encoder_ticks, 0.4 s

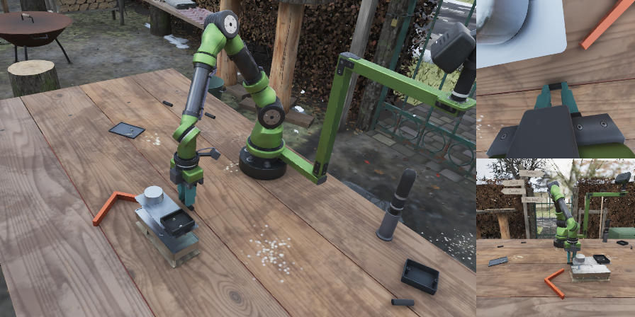R joints 33 29 46 125 -46 46 22, 332 41 34, 0 -1 -100, 7 -100 1, 24. Camera 760 763 756, -53 -63 -56, -79 60 7
2422,2379,2576,3468,1520,2570,2294,24

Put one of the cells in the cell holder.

2422,2379,2576,3468,1520,2570,2294,0
